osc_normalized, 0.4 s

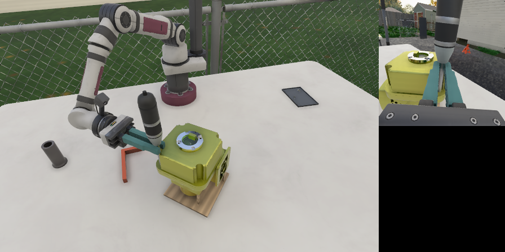R 514 -134 205, 65 76 -4, 76 -65 -1, 9. Camera 866 -125 561, -74 15 -65, 22 97 -4

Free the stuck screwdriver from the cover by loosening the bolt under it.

[0.001, -0.001, 0.000, 0.001, -0.006, 0.313, 0.99]
